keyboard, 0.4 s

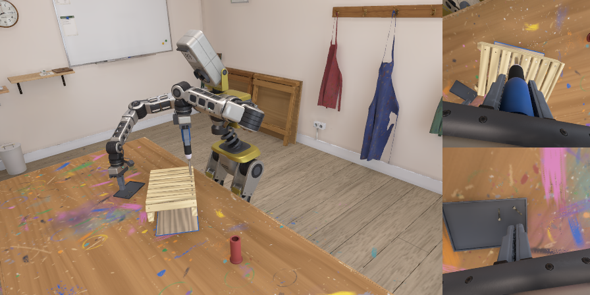R -543 821 1363, 4 99 -13, -16 -12 -98, 2. L -172 517 1203, -1 100 0, 13 0 -99, 36. Base. Camera 868, -3 42 91, 100 6 0

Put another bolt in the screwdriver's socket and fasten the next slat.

R> d26 r21 w2 k20 q27 j2 z3 L> a59 r47 w34 x10
